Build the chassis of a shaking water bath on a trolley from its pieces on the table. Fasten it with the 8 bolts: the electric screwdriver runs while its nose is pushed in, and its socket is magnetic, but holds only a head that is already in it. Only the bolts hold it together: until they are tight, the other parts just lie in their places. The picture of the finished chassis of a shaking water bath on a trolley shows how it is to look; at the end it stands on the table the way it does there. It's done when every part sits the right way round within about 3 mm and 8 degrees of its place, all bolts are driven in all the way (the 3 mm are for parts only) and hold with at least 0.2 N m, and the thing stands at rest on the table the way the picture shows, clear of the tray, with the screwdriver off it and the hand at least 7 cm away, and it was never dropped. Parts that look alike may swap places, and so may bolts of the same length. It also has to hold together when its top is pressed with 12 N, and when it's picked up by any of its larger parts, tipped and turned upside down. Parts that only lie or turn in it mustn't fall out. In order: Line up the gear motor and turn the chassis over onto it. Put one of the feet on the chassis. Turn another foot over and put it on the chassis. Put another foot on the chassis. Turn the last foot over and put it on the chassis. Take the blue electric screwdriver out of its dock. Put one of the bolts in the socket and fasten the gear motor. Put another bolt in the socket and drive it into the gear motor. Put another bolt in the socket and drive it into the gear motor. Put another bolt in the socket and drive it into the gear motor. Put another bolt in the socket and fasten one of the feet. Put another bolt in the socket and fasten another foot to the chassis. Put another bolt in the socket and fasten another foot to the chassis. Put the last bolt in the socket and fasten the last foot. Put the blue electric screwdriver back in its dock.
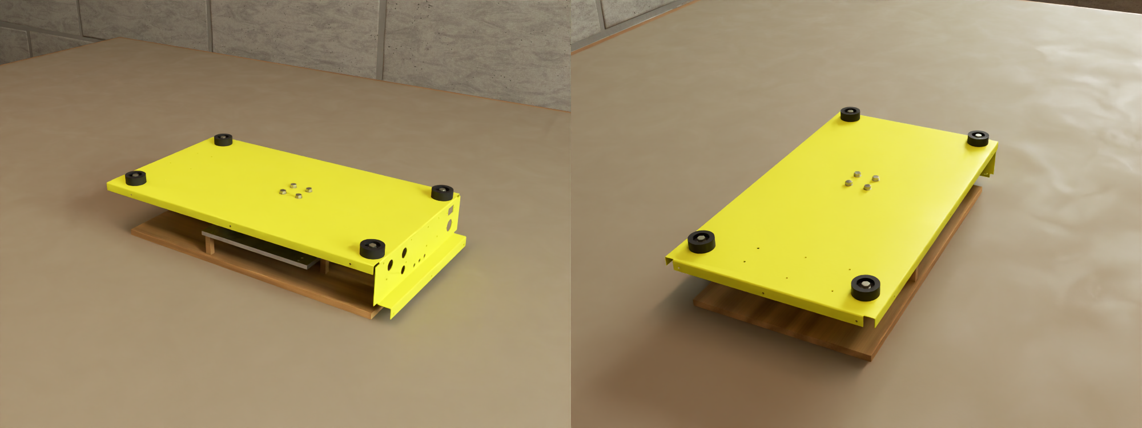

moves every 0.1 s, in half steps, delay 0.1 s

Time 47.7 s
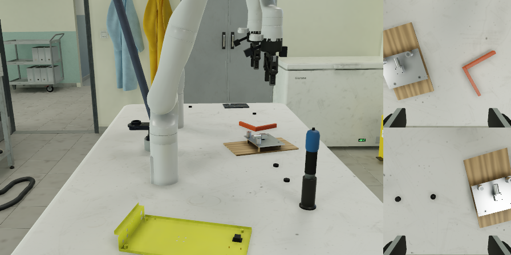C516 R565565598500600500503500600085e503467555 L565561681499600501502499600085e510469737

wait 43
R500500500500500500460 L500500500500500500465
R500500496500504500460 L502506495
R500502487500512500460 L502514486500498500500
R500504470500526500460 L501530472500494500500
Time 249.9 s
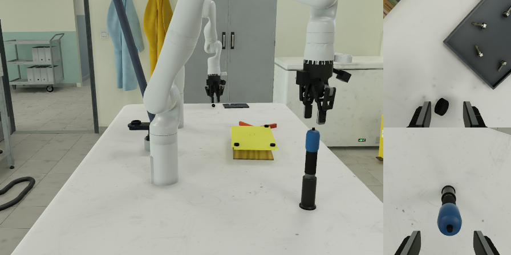C516 R577573509500600500525500403059e507471535 L532630830503599484562485423037e514494788

L500500496522566495500
L500498496522566500500
L502496495522568502500
L502498495521568505500
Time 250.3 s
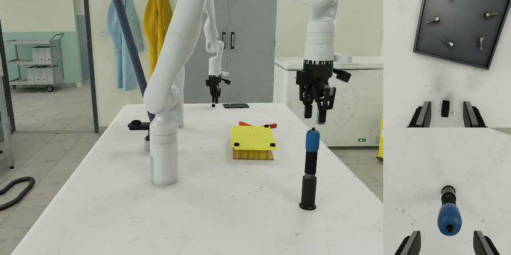C516 R577573509500600500525500403059e507471535 L533629829501600499515499401037e511488782

L500500496521566509500
L501500493520566512500
L500498496520566512500
L502500495520568517500
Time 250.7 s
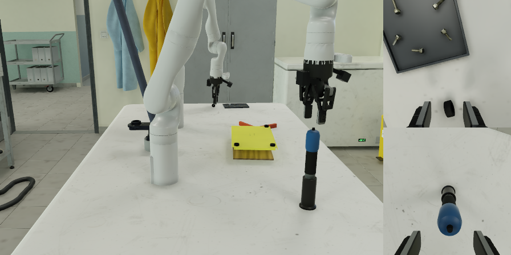C516 R577573509500600500525500403059e507471535 L534629828498599514464513407037e513485776

L503500492520572521500
L503498492519570524500
L500498496518566527500
L502498495518564527500
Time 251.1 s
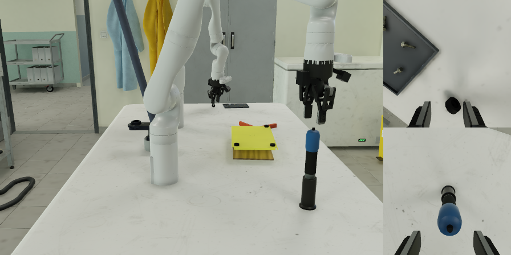C516 R577573509500600500525500403059e507471535 L535629826495595530421515441037e522484766

L500500496518560529500
L498498496514548527500
L500498500510532519500
L498498501507518510500
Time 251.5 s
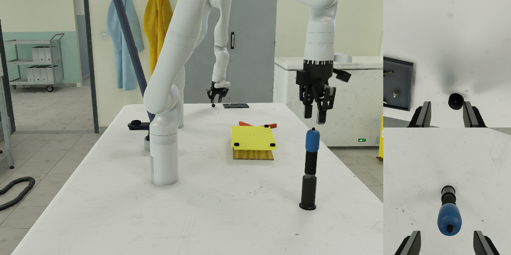C516 R577573509500600500525500403059e507471535 L535628824493590543402502479037e535487754

hold
L499500503501500502500
hold
L500500500
